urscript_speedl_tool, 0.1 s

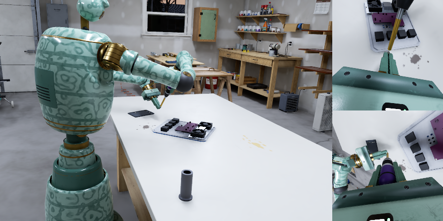R 33 341 1601, -35 87 36, 61 50 -62, 32. L -30 469 1665, 52 67 -53, -72 0 -70, 2. Base. Camera 557, 1 28 96, 100 -4 0

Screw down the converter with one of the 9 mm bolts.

speedl(in_tool([0.000, -0.005, -0.009, 0.00, 0.00, 0.00]), a=5) # right
rq_move(255) # right
speedl(in_tool([-0.004, -0.004, -0.008, 0.05, -0.02, 0.06]), a=5) # left
rq_move(255) # left
set_base([0.000, 0.000, 0.00])
